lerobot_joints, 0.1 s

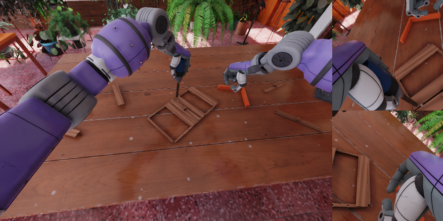R joints 119 68 -94 103 70 -50 29, 572 -297 133, 0 0 -100, 98 21 0, 5, tips 17 33 107, 18 61 108, 7 44 74, -10 40 66. L joints 104 3 -57 60 63 -71 -11, 636 -98 165, 2 2 -100, -53 85 1, 28, tips 16 -26 124, 21 -70 125, 4 -69 124, -12 -67 122. Torso joints 365. Base. Head -5 50. Camera 182 -7 480, 64 -5 -77, -8 -100 0
{"right_j1.pos": 118.9, "right_j2.pos": 68.2, "right_j3.pos": -94.4, "right_j4.pos": 102.6, "right_j5.pos": 70.4, "right_j6.pos": -50.4, "right_j7.pos": 29.4, "right_grip.pos": 5, "right_thumb_x.pos": 17.2, "right_thumb_y.pos": 32.7, "right_thumb_z.pos": 106.5, "right_index_x.pos": 18.2, "right_index_y.pos": 61.2, "right_index_z.pos": 108.3, "right_middle_x.pos": 6.7, "right_middle_y.pos": 44.0, "right_middle_z.pos": 73.9, "right_ring_x.pos": -9.9, "right_ring_y.pos": 40.2, "right_ring_z.pos": 66.1, "left_j1.pos": 103.8, "left_j2.pos": 2.7, "left_j3.pos": -56.5, "left_j4.pos": 60.0, "left_j5.pos": 63.3, "left_j6.pos": -71.3, "left_j7.pos": -11.4, "left_grip.pos": 29, "left_thumb_x.pos": 15.6, "left_thumb_y.pos": -26.3, "left_thumb_z.pos": 123.5, "left_index_x.pos": 21.0, "left_index_y.pos": -69.7, "left_index_z.pos": 124.8, "left_middle_x.pos": 4.0, "left_middle_y.pos": -69.0, "left_middle_z.pos": 124.1, "left_ring_x.pos": -12.3, "left_ring_y.pos": -67.3, "left_ring_z.pos": 121.7, "t1.pos": 365.0, "forward.pos": 0.0, "left.pos": 0.0, "turn_left.pos": 0.0, "pan.pos": -4.8, "tilt.pos": 50.0}

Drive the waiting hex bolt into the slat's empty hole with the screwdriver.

{"right_j1.pos": 118.9, "right_j2.pos": 68.3, "right_j3.pos": -94.4, "right_j4.pos": 102.7, "right_j5.pos": 70.4, "right_j6.pos": -50.3, "right_j7.pos": 29.5, "right_grip.pos": 5, "right_thumb_x.pos": 17.3, "right_thumb_y.pos": 33.0, "right_thumb_z.pos": 106.9, "right_index_x.pos": 18.1, "right_index_y.pos": 61.2, "right_index_z.pos": 108.2, "right_middle_x.pos": 6.6, "right_middle_y.pos": 44.0, "right_middle_z.pos": 74.1, "right_ring_x.pos": -9.9, "right_ring_y.pos": 40.3, "right_ring_z.pos": 65.6, "left_j1.pos": 103.9, "left_j2.pos": 1.9, "left_j3.pos": -56.6, "left_j4.pos": 59.2, "left_j5.pos": 63.5, "left_j6.pos": -70.9, "left_j7.pos": -12.2, "left_grip.pos": 14, "left_thumb_x.pos": 19.1, "left_thumb_y.pos": -54.1, "left_thumb_z.pos": 113.5, "left_index_x.pos": 20.2, "left_index_y.pos": -52.7, "left_index_z.pos": 119.8, "left_middle_x.pos": 4.8, "left_middle_y.pos": -63.1, "left_middle_z.pos": 122.1, "left_ring_x.pos": -12.3, "left_ring_y.pos": -67.2, "left_ring_z.pos": 121.7, "t1.pos": 365.1, "forward.pos": 0.1, "left.pos": -0.1, "turn_left.pos": 0.0, "pan.pos": -4.9, "tilt.pos": 50.0}
